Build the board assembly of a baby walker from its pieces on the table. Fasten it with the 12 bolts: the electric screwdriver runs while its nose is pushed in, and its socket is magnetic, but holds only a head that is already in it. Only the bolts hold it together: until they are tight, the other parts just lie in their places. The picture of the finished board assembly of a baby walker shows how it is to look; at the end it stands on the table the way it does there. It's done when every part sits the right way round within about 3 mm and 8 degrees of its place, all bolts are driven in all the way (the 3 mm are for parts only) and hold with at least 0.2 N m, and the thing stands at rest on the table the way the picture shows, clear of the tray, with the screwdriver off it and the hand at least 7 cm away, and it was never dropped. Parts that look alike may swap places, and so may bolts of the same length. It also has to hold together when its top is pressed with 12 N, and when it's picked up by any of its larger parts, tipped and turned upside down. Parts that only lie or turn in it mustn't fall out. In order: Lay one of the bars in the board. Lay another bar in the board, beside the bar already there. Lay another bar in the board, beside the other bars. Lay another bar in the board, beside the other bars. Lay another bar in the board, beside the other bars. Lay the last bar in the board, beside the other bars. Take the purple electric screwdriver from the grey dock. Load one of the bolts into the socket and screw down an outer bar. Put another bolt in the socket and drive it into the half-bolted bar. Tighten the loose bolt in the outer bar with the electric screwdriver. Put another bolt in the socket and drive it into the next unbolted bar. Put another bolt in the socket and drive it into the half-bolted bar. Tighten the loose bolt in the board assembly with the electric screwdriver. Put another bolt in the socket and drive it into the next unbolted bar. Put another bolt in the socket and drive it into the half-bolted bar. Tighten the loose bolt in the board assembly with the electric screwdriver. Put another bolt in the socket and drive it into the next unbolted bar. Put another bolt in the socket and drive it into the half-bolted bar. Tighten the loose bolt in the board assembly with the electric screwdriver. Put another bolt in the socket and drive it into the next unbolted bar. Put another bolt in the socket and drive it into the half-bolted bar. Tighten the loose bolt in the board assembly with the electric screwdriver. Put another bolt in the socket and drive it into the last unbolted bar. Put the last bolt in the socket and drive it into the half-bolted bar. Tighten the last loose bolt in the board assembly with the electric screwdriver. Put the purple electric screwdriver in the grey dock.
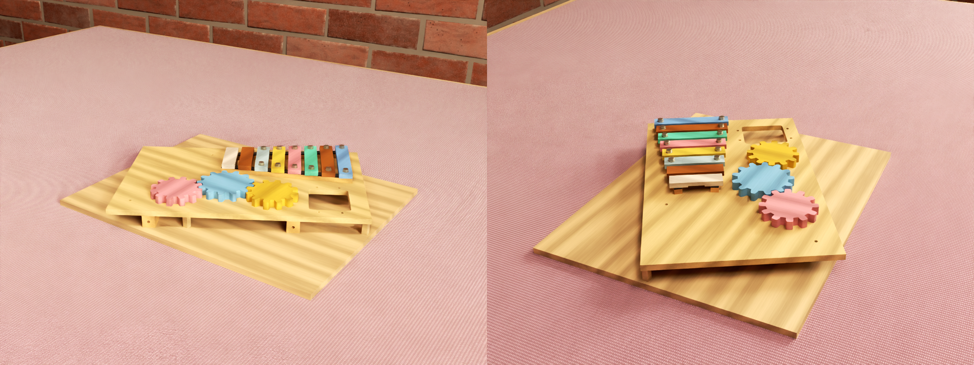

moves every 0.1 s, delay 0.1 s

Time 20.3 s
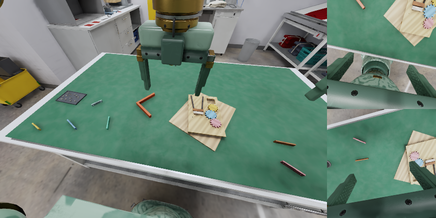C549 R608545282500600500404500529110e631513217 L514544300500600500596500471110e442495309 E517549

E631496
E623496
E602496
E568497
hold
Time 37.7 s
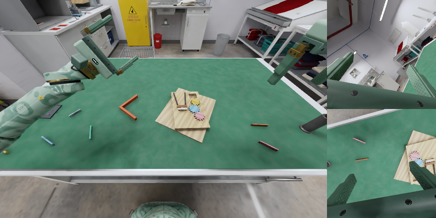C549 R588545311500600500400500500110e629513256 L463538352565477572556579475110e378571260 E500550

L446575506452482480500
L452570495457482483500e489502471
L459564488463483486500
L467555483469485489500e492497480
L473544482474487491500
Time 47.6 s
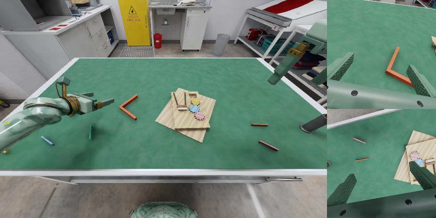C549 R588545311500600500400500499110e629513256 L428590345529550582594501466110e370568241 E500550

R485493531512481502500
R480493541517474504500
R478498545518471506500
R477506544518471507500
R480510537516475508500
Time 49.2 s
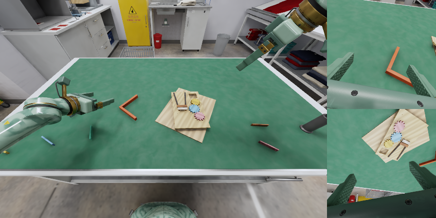C549 R573546342472590532423500436110e625525269 L427590345529550582594501466110e369568241 E500550

B500523500
B500531500
B500538500
B500546500
B500551500
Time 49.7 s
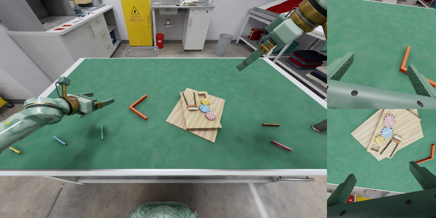C549 R573546342472590532423500436110e625525269 L427590345529550582594501466110e369568241 E500550

B500556500
B500559500
B500561500
B500562500
B500561499
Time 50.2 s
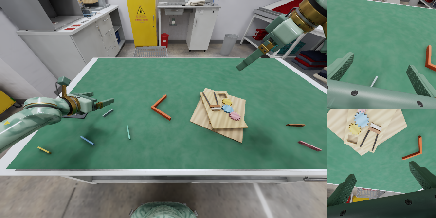C549 R573546341473591532423500436110e625525269 L428590345529550582594501466110e370568241 E500550

B500559500
B500555500
B500551500
B500545500
B500538500
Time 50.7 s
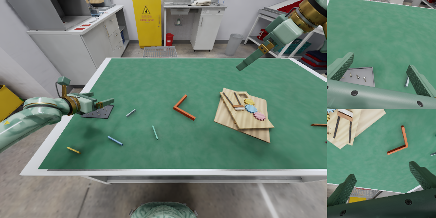C549 R573546341473591532423500436110e626525269 L428590345529550582594501466110e370568241 E500550

B500531500
B500523500
B500514500
hold
hold
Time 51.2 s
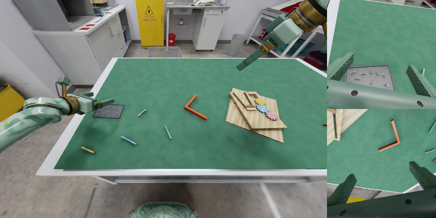C549 R573546341473591532423500436110e626525269 L428590345529550582594501466110e370568241 E500550

hold
hold
hold
hold
hold
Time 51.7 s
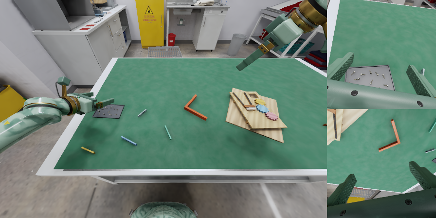C549 R573546341473591532423500436110e625525269 L428590345529550582594501466110e370568241 E500550

hold
hold
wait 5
L505501499499505501500
L513502499497513502500
L521505497494521504500
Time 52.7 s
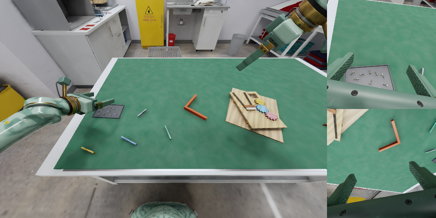C549 R573546341473591533423500436110e625525269 L429591345533551579592501460110e369566243 E500550

L527507495492528506490
L530507494492532507500
L533506493493533507488
L533507493493534508500
L532509494494535509496
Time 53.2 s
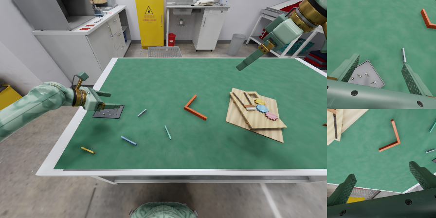C549 R573546341473591533423500436110e625525269 L445595342561566544557502418088e376567259 E500550

L531511494496536510500
L529512494497535511500
L528513494499535511500
L528515494500535512500
L526517494502535512500
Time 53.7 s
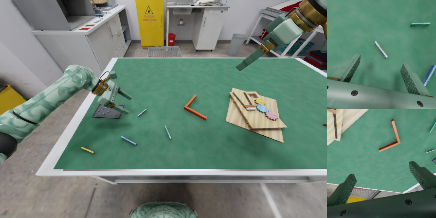C549 R573546341473591533423500436110e625525269 L462602339560580497492502400084e395568282 E500550

L524518495503535511500
L521516496504530510500
L516512498504523508500
L509507499502514505500
L504503499501506502500
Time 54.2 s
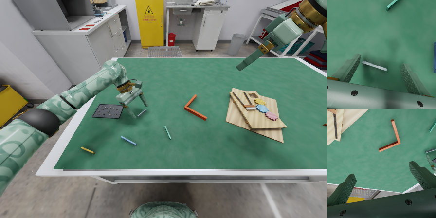C549 R573546341473591532423500436110e625525269 L472610338537589474442501419084e411567292 E500550

hold
hold
hold
hold
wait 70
L499499500500500499500
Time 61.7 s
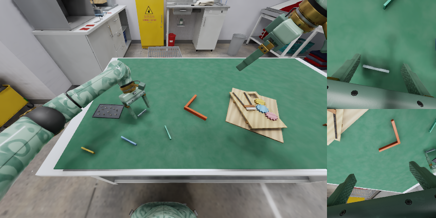C549 R573546341473591532423500436110e625525269 L473611338534590473438500422084e413567293 E500550

L496500505497500496500
L492502510494501493500
L492505511494502492500
L495508508495501493500
L498509504497500496500
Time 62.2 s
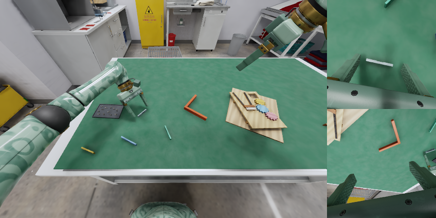C549 R573546341473591532423500436110e625525269 L470613342544583465436501423084e418567295 E500550

L501508500
L503508498
L503507498
L502504498
hold
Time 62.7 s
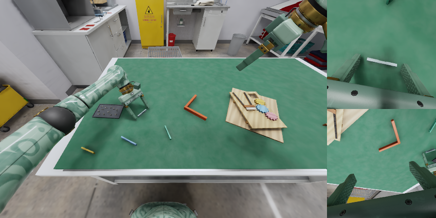C549 R573546341473591532423500436110e625525269 L471617342544582464436500423084e420569295 E500550

hold
hold
L500500500500500500460
L500500500500500500460
L500499500500500500460
L500499499500500500490
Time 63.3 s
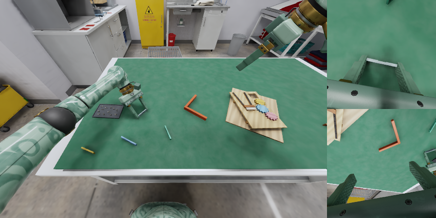C549 R573546341473591532423500436110e625525269 L471618342544582464437500423059e420569295 E500550

L500499499500500500490
L500499499500500500490
L500499500
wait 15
L500491500
L499481501
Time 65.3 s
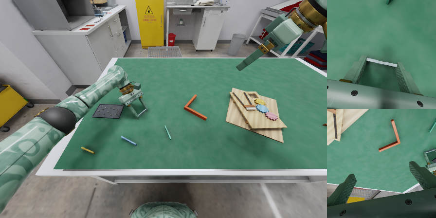C549 R573546341473591532423500436110e625525269 L471617342544582464437500423059e420569295 E500550

L499472500
L500466499
L500469499
L500476498
L500486498
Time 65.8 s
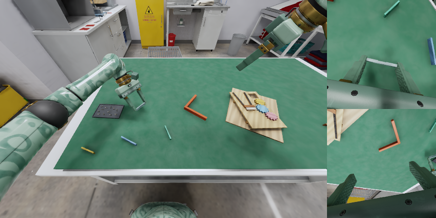C549 R573546342473591532423500436110e625525269 L471602342544582464437501423059e416561296 E500550

hold
L500499499
hold
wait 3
B500498500
B500492500
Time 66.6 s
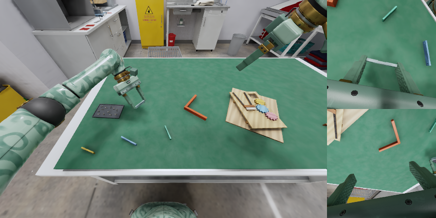C549 R573546341473591532423500436110e626525269 L471600342544582464436500423059e416560296 E500550

B500484500
B500476500
B500468500
B500461500
B500455500
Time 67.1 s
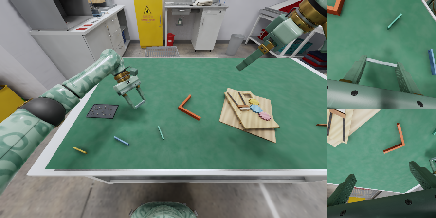C549 R573546341473591532423500436110e626525269 L471600342545582464437501423059e416561296 E500550

B500450500
B501446500
B501442500
B500439499
B500438499
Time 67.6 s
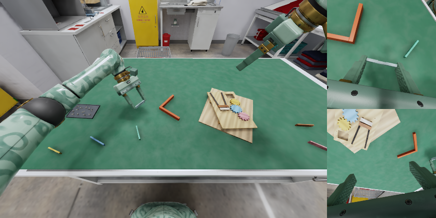C549 R573546341473591532423500436110e626525268 L471600342545582464436501423059e416560296 E500550

B500438500
B500438500
B500441500
B500444500
B500448500
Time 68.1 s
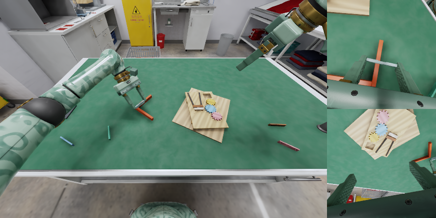C549 R573546341473591532423500436110e625525269 L471600342544582464436500423059e415560296 E500550

B501453500
B501459500
B500466500
B500473499
B500481500
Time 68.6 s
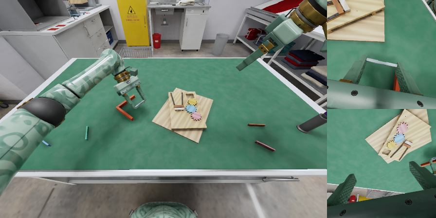C549 R573546341473591532423500436110e626525268 L471600342544582464436500423059e417560297 E500550

B500489500
hold
hold
hold
hold
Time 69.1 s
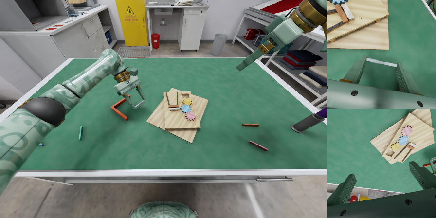C549 R573546341473591532423500436110e625525269 L471600342544582464436500423059e416560296 E500550

hold
hold
hold
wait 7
L501499500501501501500
L506499500505504505500
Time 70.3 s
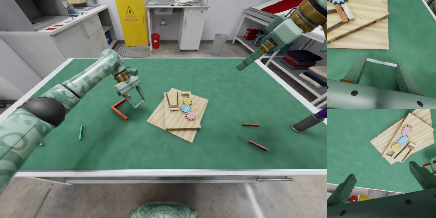C549 R573546341473591532423500436110e625525269 L471600342544582464436500423059e416560296 E500550

L511499501511507510500
L516499502516511515500
L520498503519514518500
L521499505521514518500
L522500506523514517500
